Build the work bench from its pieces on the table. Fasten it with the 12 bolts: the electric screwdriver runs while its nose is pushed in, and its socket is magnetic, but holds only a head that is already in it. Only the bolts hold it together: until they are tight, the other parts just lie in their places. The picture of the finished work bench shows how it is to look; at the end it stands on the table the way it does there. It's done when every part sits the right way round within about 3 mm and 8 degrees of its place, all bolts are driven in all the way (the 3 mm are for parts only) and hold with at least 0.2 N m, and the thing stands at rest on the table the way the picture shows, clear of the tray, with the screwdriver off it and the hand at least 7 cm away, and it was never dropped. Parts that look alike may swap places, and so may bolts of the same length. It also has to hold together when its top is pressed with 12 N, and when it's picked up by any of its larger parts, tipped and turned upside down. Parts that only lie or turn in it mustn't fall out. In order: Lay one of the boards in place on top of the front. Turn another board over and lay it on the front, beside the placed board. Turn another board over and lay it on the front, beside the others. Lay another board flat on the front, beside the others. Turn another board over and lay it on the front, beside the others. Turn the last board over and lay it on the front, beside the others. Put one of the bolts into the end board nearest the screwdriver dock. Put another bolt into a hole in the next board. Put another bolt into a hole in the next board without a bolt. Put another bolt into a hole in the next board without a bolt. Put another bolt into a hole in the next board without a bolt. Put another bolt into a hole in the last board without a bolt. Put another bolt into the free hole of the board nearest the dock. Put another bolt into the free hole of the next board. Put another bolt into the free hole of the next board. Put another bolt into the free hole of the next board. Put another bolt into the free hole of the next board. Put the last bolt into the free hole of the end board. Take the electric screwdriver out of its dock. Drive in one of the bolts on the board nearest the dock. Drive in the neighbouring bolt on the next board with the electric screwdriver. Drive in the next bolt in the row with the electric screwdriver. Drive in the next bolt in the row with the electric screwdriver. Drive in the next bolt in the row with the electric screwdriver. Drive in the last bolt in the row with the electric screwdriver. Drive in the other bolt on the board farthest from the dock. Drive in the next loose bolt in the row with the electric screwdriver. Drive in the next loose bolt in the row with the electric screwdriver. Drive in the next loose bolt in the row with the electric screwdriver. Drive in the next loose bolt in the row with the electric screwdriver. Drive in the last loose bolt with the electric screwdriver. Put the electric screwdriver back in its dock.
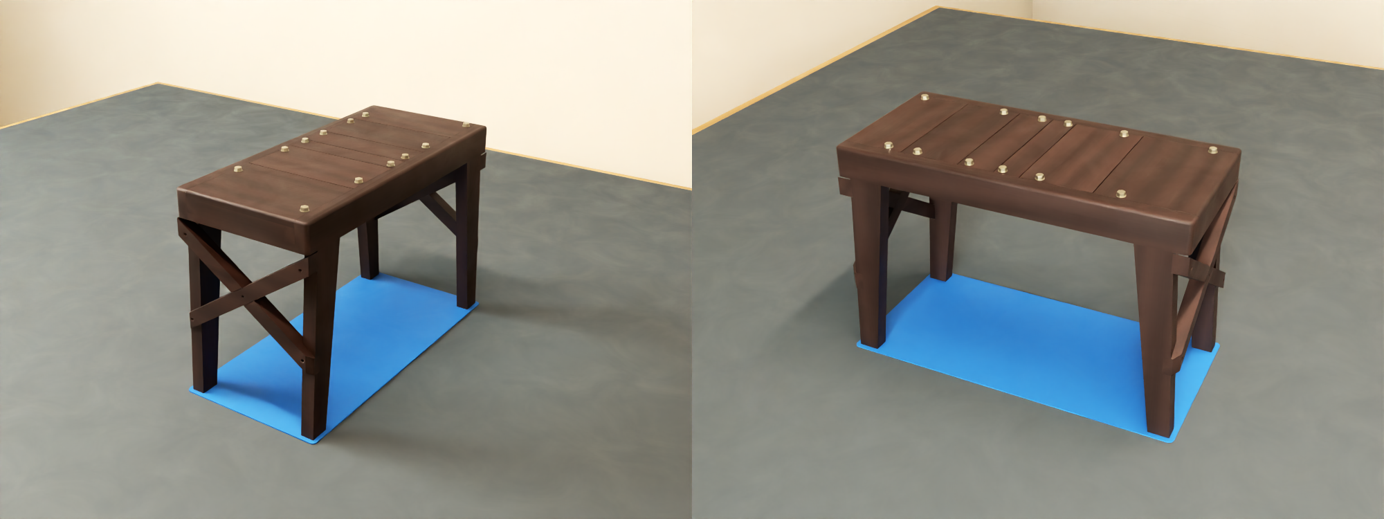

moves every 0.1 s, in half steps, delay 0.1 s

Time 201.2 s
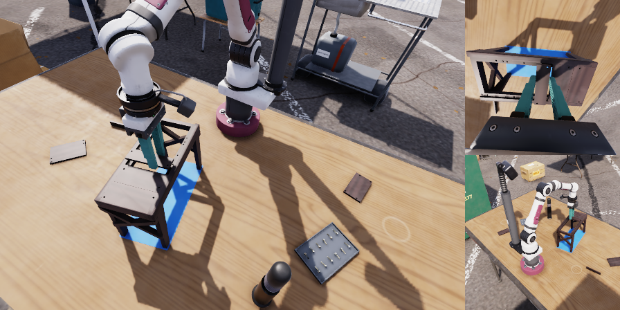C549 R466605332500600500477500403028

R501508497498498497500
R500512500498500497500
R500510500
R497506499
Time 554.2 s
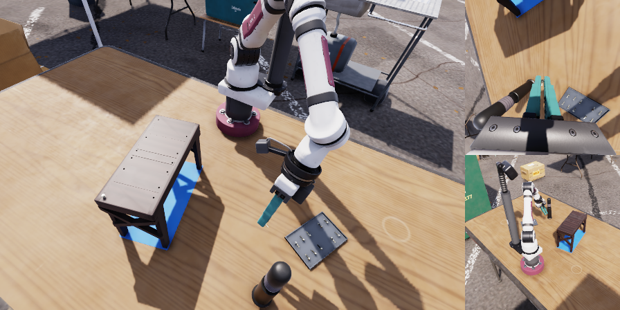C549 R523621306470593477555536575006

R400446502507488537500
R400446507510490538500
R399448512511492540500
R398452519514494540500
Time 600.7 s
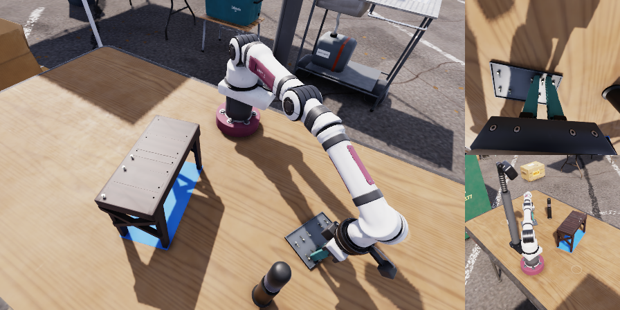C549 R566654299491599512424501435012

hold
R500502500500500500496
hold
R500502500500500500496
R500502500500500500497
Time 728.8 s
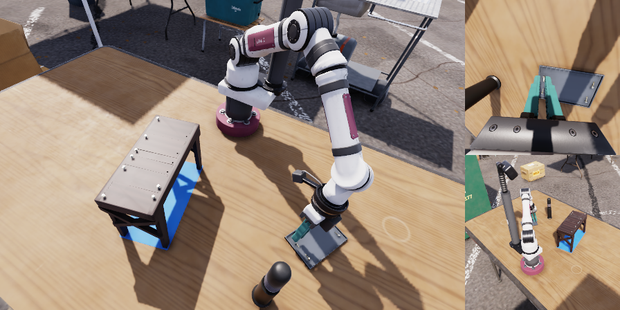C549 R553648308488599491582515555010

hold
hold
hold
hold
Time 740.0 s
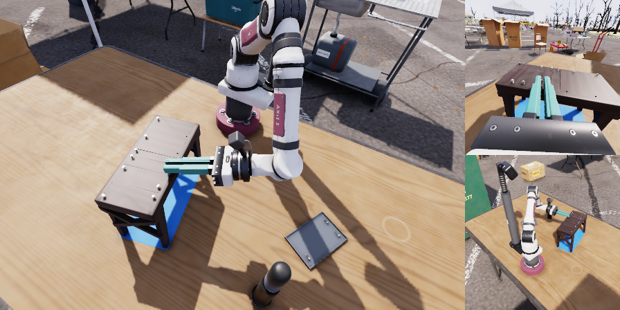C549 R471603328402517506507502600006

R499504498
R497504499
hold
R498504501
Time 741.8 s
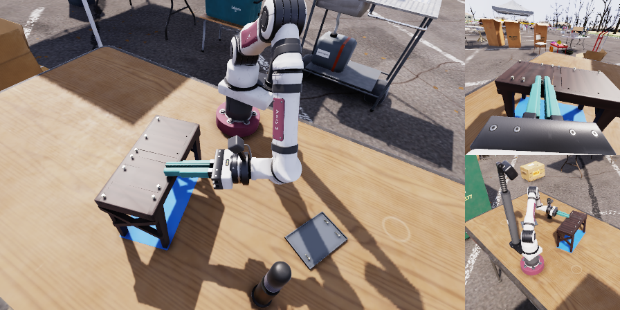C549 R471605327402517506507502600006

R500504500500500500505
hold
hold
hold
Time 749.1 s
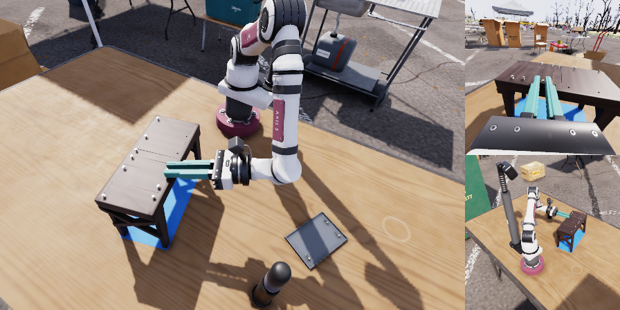C549 R472606327402517506507502600011

R522486490471508494500
R526492485459510489500
R530500480449514488500
R534506476443518484500
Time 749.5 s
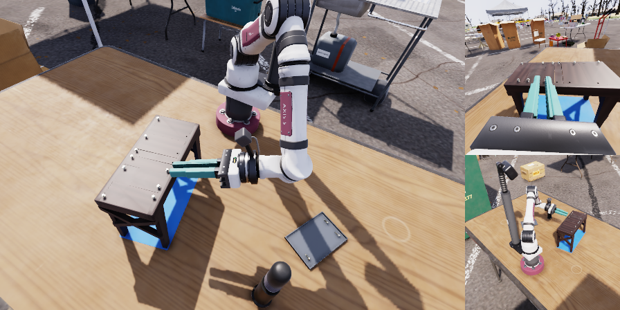C549 R476603325403523507512521597011

R541510474439520482500
R542514473439522482500
R545518474439524482500
R550520474441524481500
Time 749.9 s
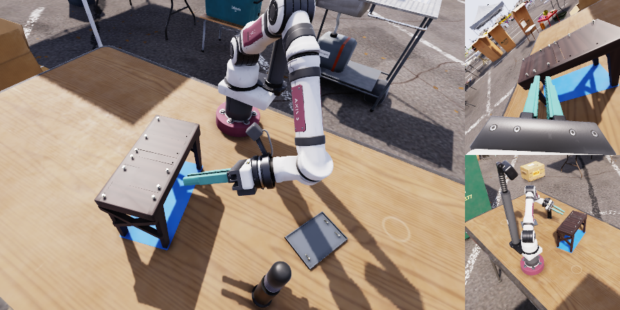C549 R485605320408539508531558575011

R551520473441526478500
R552522475443530477500
R555526475446532478500
R553526476449534479500
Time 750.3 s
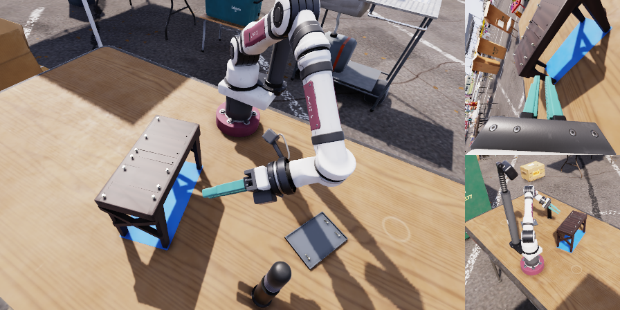C549 R496609314417555505553577534011

R553524479450534478500
R556524482452536477500
R562526483454540476500
R564526484456544475500
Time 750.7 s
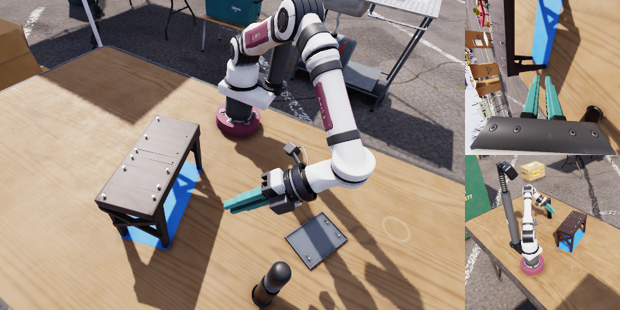C549 R508615309428569503568572488011

R565528486457546474500
R566530487459548473500
R570532490463550473500
R576532491466552473500
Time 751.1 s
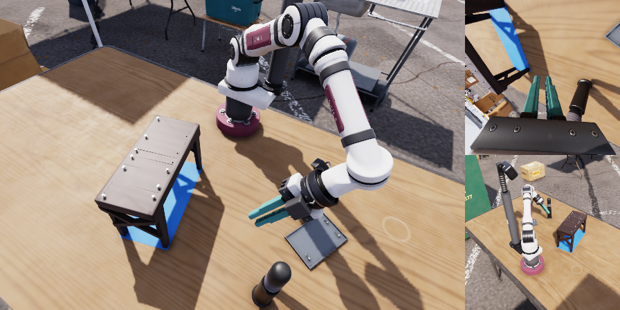C549 R525622306444583501565544439011

R577532493468552472500
R574530497473554474500
R571528499478554473500
R569528500481554474500
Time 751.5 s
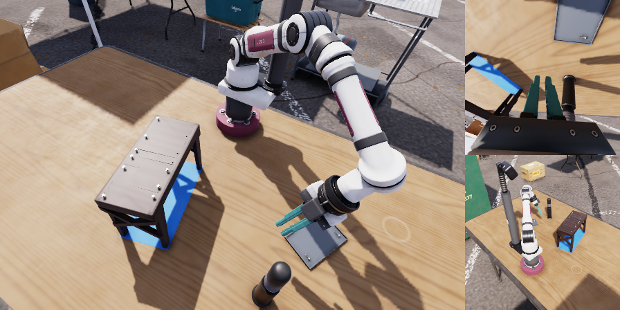C549 R539628305459591501543520412011

R571532503483558475500
R573532507485562474500
R575532510488564475500
R572530509493564476500
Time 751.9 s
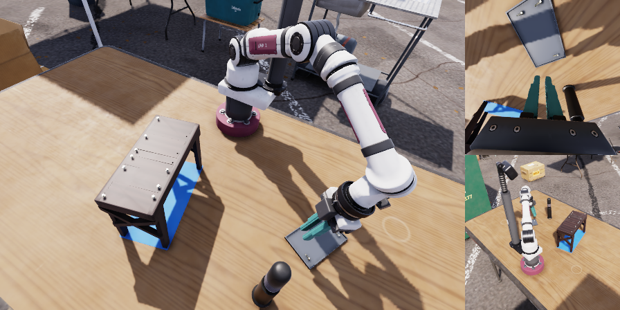C549 R555634305477597502502503400011

R570530510496564477500
R570530513500564479500
R569528516502564480500
R563528517503560482500
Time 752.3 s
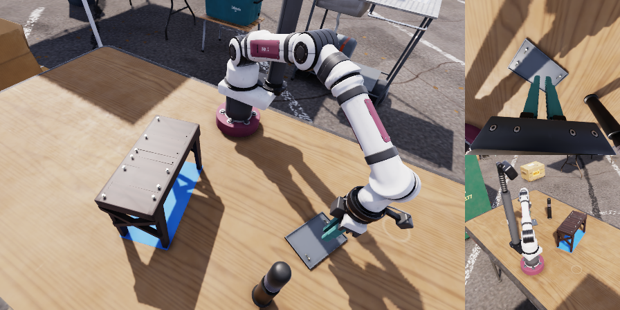C549 R571640307495600506455503411011

R553524516504554484500
R540524514506542487500
R527526510505528493500
R513522506502514496500
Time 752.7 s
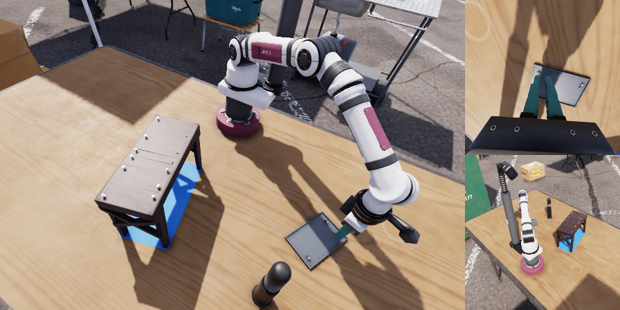C549 R584646311510599509423513438011

R503516505
hold
R500502500
hold
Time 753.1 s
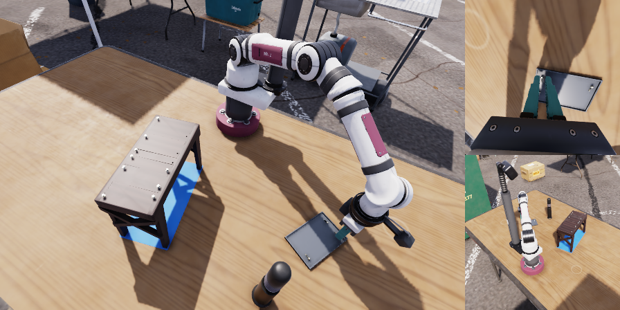C549 R585649311511599509421514441011

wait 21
R501502502
R503506501
R503512501500502500500
R504514502
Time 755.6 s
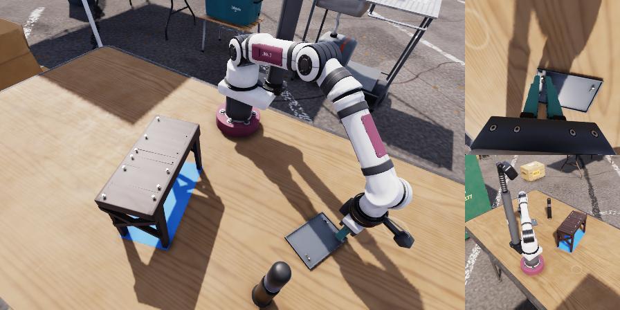C549 R585650311511599509421514441011

R503514501
R502512499
R500508500
R500506500
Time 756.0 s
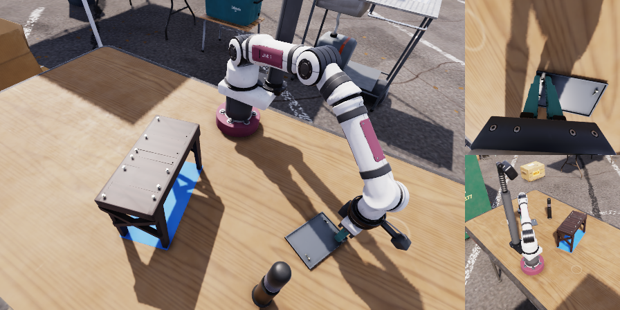C549 R585653312511599509420514442011

R500504500
hold
hold
R500502500500500500496
hold
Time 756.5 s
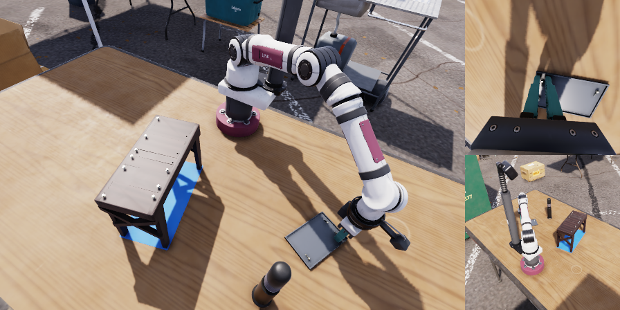C549 R585654312511599509420514442011

hold
R500502500500500500497
hold
hold
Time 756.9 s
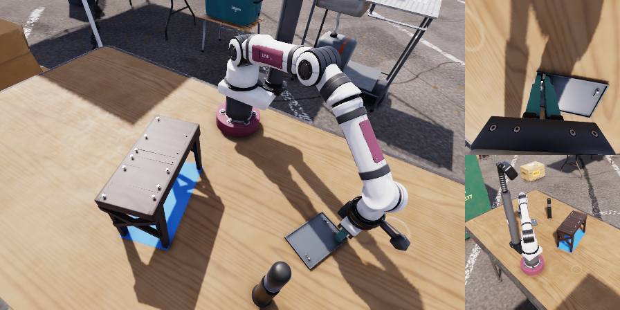C549 R585654311511599509420514442006

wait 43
R498500501
R498496501
R496488498498496501500
R485480495498484504500
R473476493497472506500
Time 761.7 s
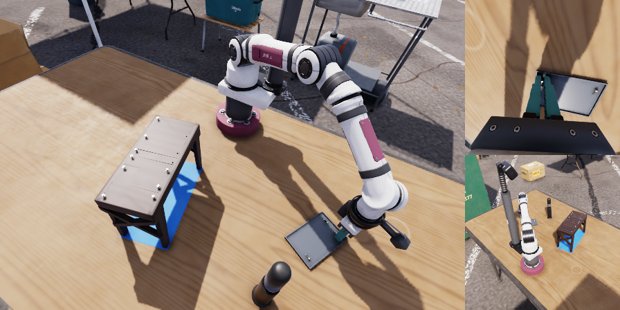C549 R585652311511599508421514440006

R455472489494456510500
R441470485493442516500
R434468485495436519500
R430466487499436522500
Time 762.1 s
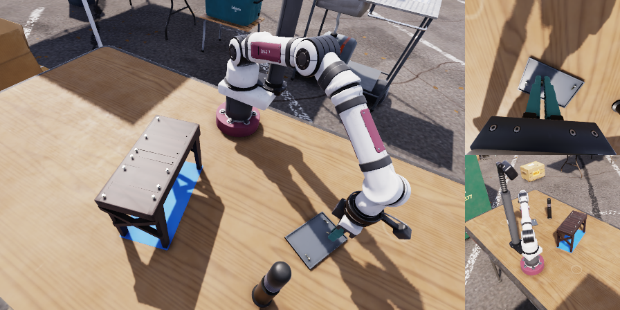C549 R574646309499600505448504415006

R429464488501438522500
R428464491504440523500
R427462493507440524500
R423460494509438525500
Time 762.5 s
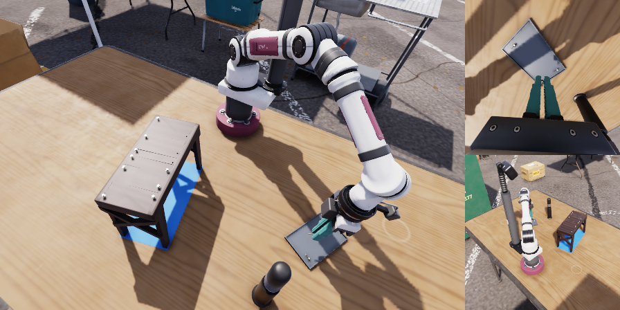C549 R558638306482598502492500400006

R420460497513438527500
R423460503516440528500
R427460505520442528500
R427462505522446527500
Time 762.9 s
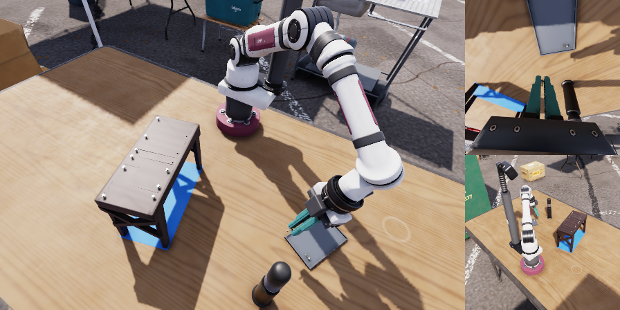C549 R544630306466594499532510406006

R426462508525446527500
R424458509529446530500
R425458513533448529500
R428460518536448530500
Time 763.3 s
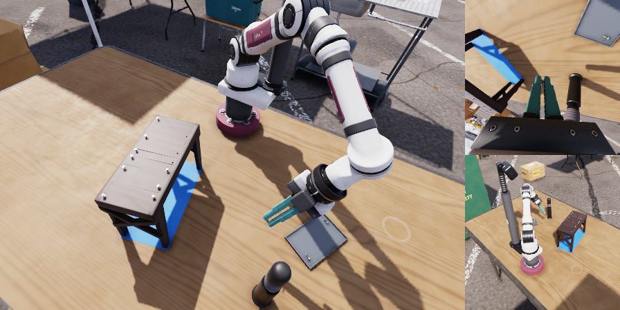C549 R527621308450586497563535430006

R434462517537452529500
R437464518539456528500
R437464522541458527500
R436464525544458528500
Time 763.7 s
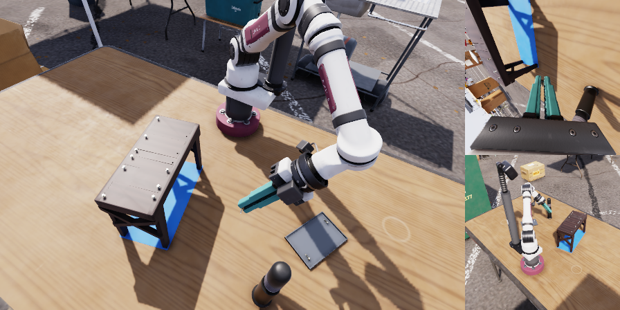C549 R511612312432574498572565475006

R439466526548460528500
R441466527551462528500
R444468527550464527500
R449472527549468525500
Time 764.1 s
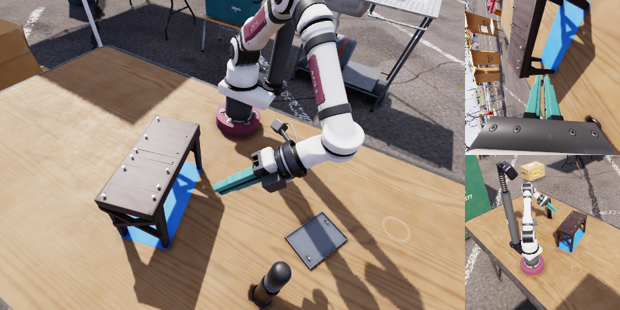C549 R499605317421561499560578517006

R452476530552470526500
R452478530556470525500
R455480530558472524500
R457484529558474524500
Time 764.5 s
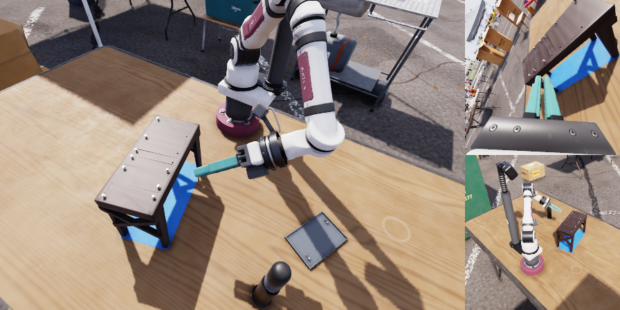C549 R487599324411545499534569564006

R459486528558478524500
R464488525559480522500
R468494528558482520500
R469500527558482520500
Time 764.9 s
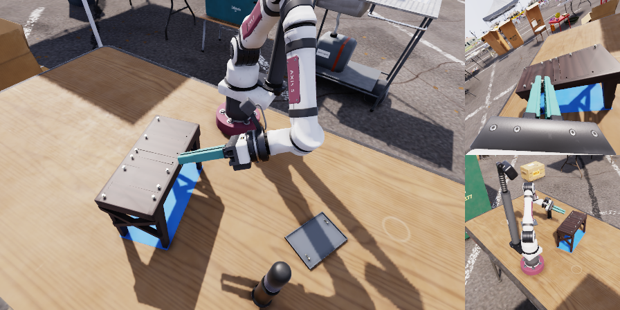C549 R478596330404529499511538592006

R475508521552486519500
R483516514542490513500
R492522509525494507500
R496524505511496503500
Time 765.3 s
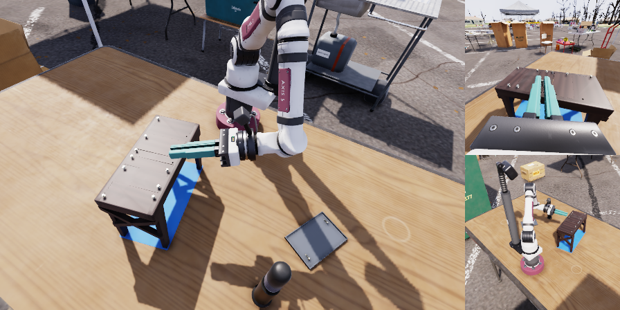C549 R473598334402519498499506600006

R498518501
R500512500
hold
hold
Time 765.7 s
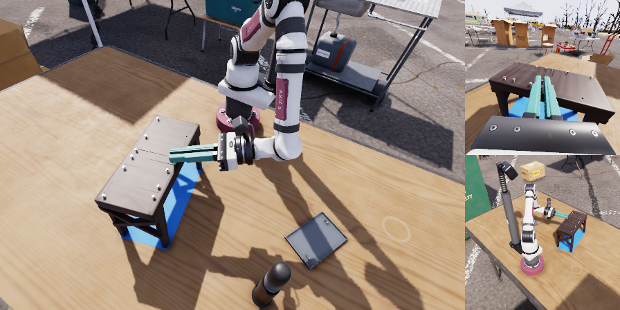C549 R473602334402517497497501600006

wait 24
R502502499
R503504501497502499500
R502504499
R500504500
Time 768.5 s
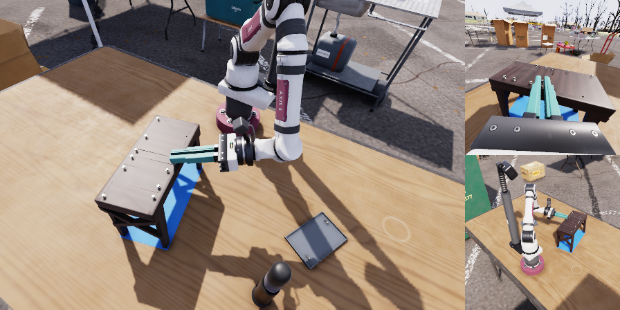C549 R473603334402518498498502600006

R497504499
hold
R497502499
R498504501
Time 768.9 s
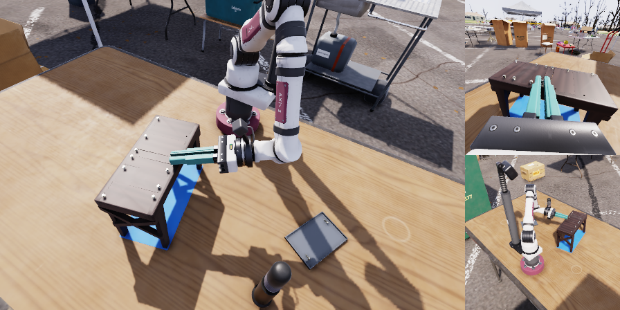C549 R473604334402518498498502600006

R500506500
hold
R500502500
hold
